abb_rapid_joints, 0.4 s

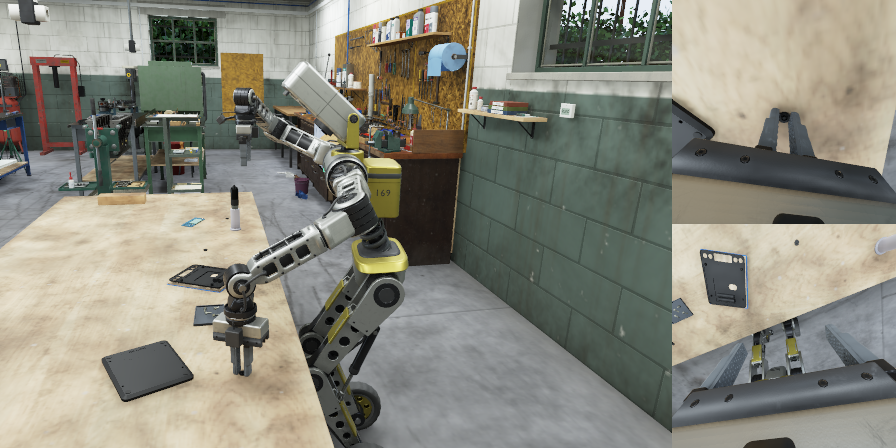R joints 109 37 -72 102 -67 115 -107, 377 -144 1118, 0 0 -100, 0 -100 0, 110. L joints 64 91 -91 78 97 -65 -123, 308 608 774, 0 0 -100, -95 31 0, 15. Torso joints 358. Base. Camera 171 1607 1395, -6 -96 -28, -100 6 2
T_ROB_R: MoveAbsJ [109.2,36.9,-71.7,102.1,-66.7,114.6,-107.1], vmax, fine, tool0;
T_ROB_R: g_MoveTo 110.0;
T_ROB_L: MoveAbsJ [64.2,91.4,-90.7,77.7,96.6,-64.7,-123.3], vmax, fine, tool0;
T_ROB_L: g_MoveTo 15.0;
Set_torso [357.5];
Set_base [0.0,0.0,0.0];

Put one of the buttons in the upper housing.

T_ROB_L: MoveAbsJ [65.2,92.6,-89.0,78.9,95.9,-67.3,-123.0], vmax, fine, tool0;
T_ROB_L: g_MoveTo 9.2;
Set_base [0.1,0.0,0.0];
